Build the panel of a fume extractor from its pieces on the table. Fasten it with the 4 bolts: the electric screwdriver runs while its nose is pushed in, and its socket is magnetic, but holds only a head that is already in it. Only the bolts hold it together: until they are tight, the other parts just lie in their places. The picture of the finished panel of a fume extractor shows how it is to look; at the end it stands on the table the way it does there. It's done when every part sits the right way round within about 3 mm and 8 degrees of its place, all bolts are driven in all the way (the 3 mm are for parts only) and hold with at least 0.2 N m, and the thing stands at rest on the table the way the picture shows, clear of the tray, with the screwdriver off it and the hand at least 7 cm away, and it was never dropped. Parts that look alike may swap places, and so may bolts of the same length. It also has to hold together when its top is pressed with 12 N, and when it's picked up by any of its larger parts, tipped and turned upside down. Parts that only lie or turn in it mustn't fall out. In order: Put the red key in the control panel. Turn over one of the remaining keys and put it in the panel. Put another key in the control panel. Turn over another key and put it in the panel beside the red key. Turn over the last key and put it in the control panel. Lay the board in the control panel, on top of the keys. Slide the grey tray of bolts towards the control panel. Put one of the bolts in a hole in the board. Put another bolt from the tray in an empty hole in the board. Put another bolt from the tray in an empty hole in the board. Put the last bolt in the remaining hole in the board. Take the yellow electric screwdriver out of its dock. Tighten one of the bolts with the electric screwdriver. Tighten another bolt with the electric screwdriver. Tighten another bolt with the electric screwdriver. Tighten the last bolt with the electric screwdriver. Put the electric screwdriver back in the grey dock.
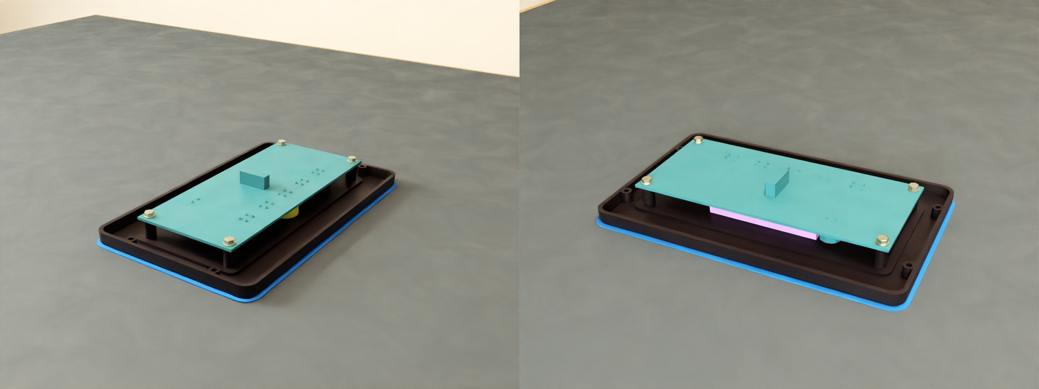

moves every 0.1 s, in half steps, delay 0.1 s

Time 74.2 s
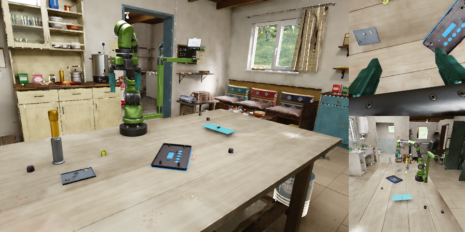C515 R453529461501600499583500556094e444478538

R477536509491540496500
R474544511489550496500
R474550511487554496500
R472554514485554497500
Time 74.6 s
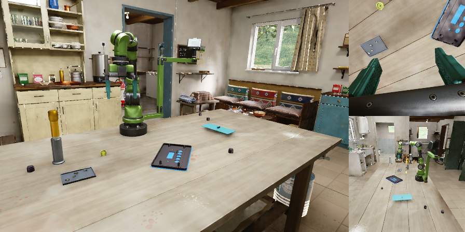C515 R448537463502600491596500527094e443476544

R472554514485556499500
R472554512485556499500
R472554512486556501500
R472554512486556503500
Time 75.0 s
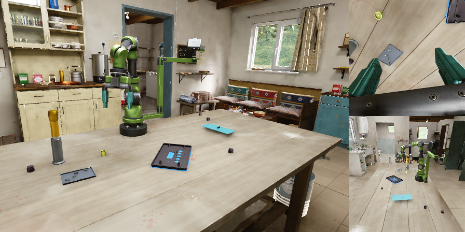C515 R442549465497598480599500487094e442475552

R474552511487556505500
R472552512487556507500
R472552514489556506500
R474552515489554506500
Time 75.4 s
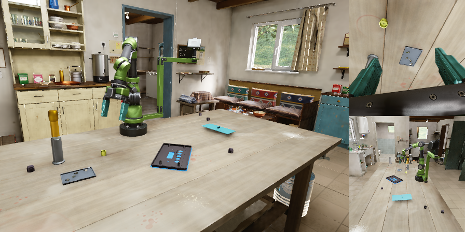C515 R436561468484595474585500448094e441475554

R476550513489554508500
R474550513490556510500
R474550513492558512500
R474550513492556512500
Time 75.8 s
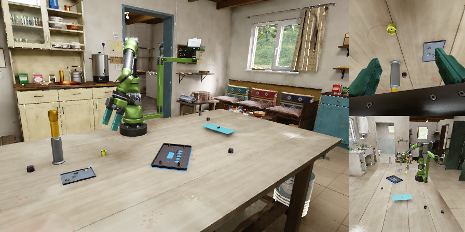C515 R430572471468592477557500418094e442475549

R472548514493556514500
R474548515494554513500
R478550513496550511500
R480552510498542509500
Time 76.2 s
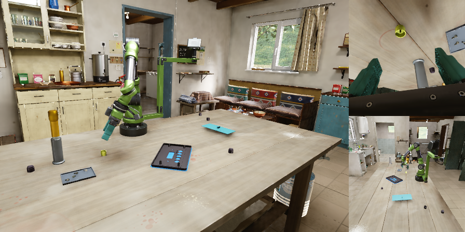C515 R425582474452587490521500402094e446478537

R483548507500530508500
R489538506499520506500
R495526503
R498516500500504500500
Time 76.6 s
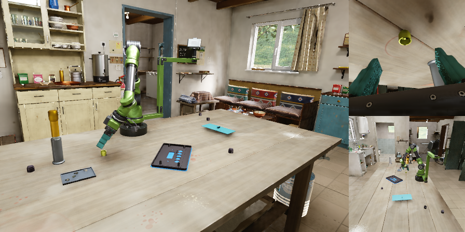C515 R422592476447585500500500400094e449483526

hold
hold
hold
hold
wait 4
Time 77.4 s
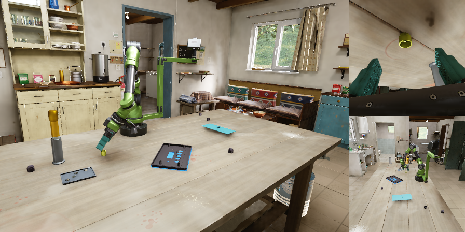C515 R422593475447585500499500400094e450484524

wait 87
R500506500
R500512500
R498522500
R496530499
R496534499
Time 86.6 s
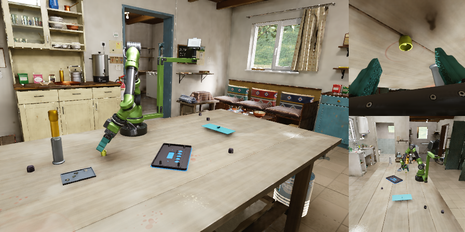C515 R422596475447585500499500400094e450485522

R498532498
R500522500
R502512500
hold
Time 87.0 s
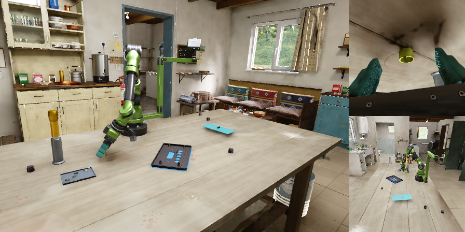C515 R421602475447585500499500400094e452488517

R500502498
R500500498500500500460
R500500500500500500460
R500500500500500500460
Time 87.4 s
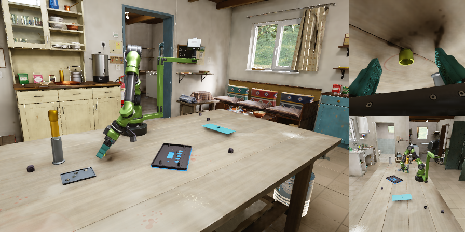C515 R421603475447585500499500400094e452488516

hold
R500500500500500500460
R500500500500500500460
R500500500500500500460
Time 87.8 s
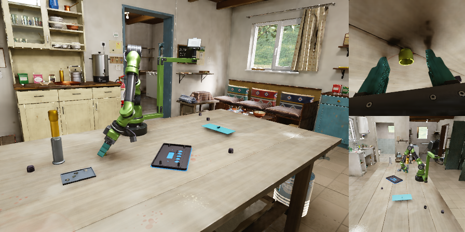C515 R421603475447585500499500400057e452488516

R500500500500500500460
R500500500500500500460
R500500500500500500470
hold
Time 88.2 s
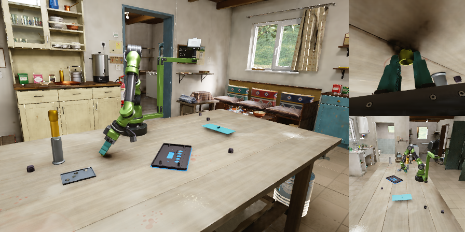C515 R421603475447585500499500400024e452488516

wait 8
R498494500
R498488500
R500474500500498500500
R506464499500496500500
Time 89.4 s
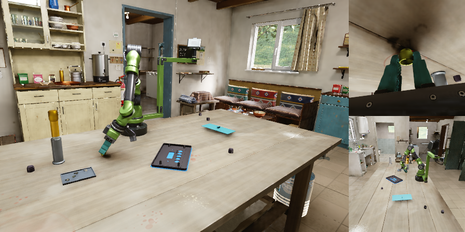C515 R421602475447585500499500400024e452488517

R519458494500492500500
R533458491500484500500
R555466487500474500500
R573478486500466500500e505490526
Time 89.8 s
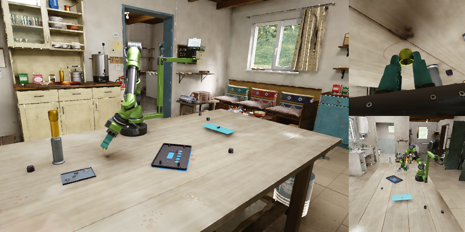C515 R425593474447585496506500400024e451484524

R587488485500460500500
R597498485500454500500
R604502488500452500500
R602502492500452500500
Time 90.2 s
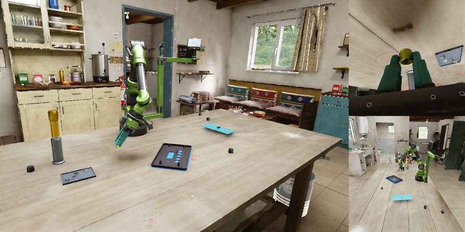C515 R443590471450585481535500406024e454482529

R603502496500452500500
R604502500500452500500
R609502505500452500500
R612502510502452498500
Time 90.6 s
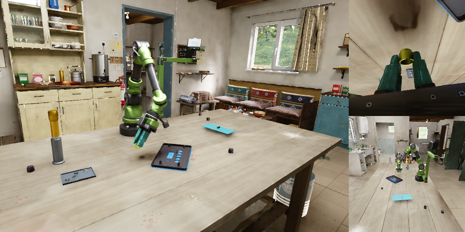C515 R465590470459584465566500425024e459482531

R613502512502452498500
R611500515500452500500
R608502519500454500500
R600508519500456498500
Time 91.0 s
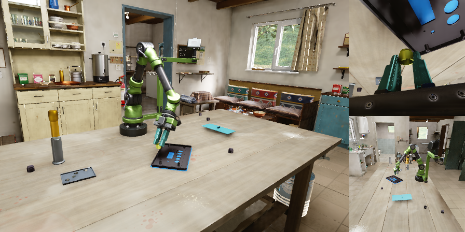C515 R489591472474585453588500452024e464483532

R583514518500464498500
R564518514500472500500
R541520510500482500500e516512487
R522520506500488500500
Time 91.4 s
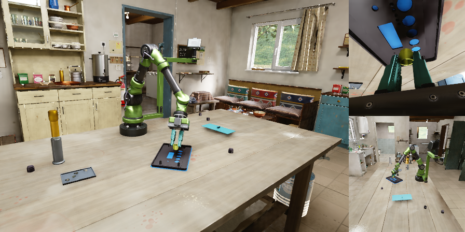C515 R507593476488585448598500478024e470486531

R508516500
R502510500
hold
hold
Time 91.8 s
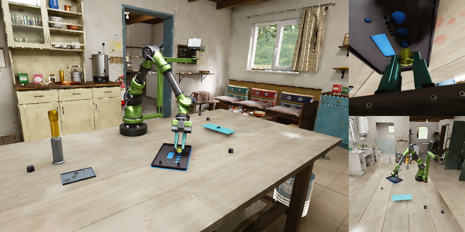C515 R510597477491585447599500483024e472488529

R500500500
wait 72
R500502500
R500504498
R499510496
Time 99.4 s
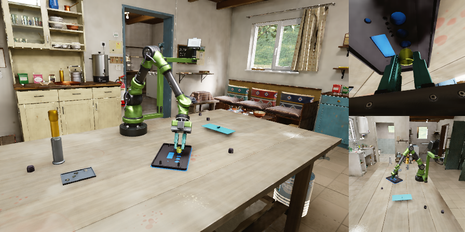C515 R510597477491585448599500483024e472488529

R499516496
R497520496
R498516498
R498512500
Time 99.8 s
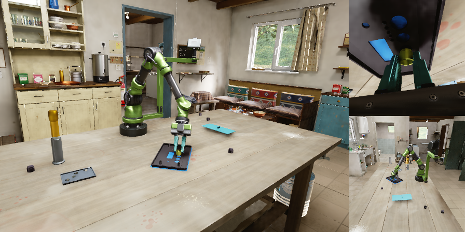C515 R510600476491585448599500483024e474489528

R498510500
R500510500
R500510500
hold
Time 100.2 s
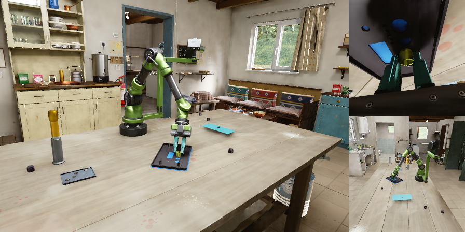C515 R510601476490584447599500483024e475490527

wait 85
R500508500
R500504500
R500500500
R502498500
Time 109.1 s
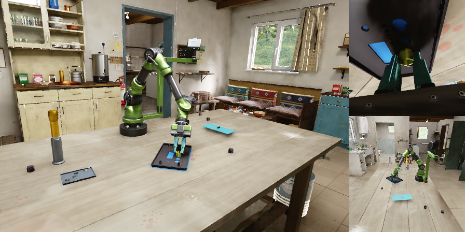C515 R510601476491584447599500483024e475490527

hold
R500502498
R500506498
R500508500
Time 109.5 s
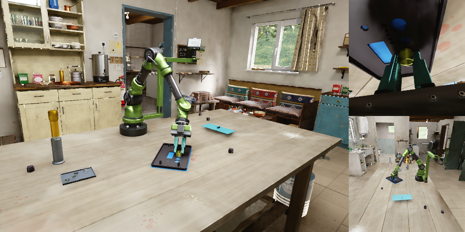C515 R510601476491585448599500483024e475490527

R500508500
hold
hold
hold
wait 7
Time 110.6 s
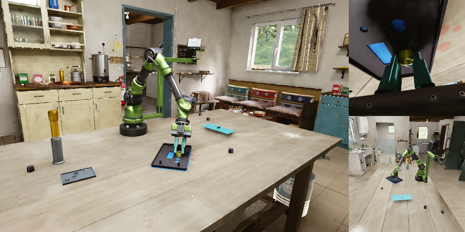C515 R510602476491584447599500483024e475490527

hold
R500506498
hold
hold
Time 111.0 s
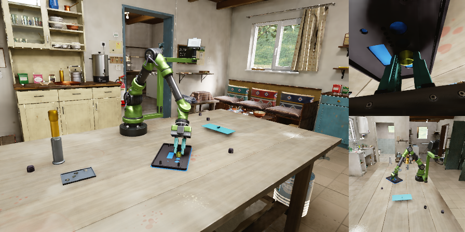C515 R510603476491585448599500483024e475491527

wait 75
R500500498500500500515
R500500498500500500508
hold
hold
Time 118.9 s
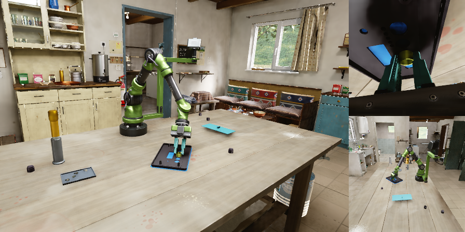C515 R510603475491585448599500483029e475491527

hold
R500500502
hold
hold
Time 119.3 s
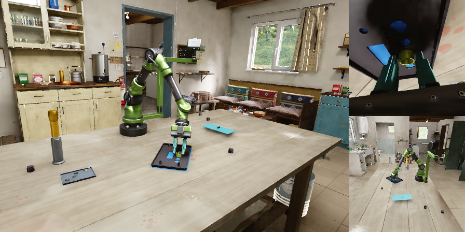C515 R510603475491585448599500483032e475491527

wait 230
R500496500
R502490500
R502480502
R502468502
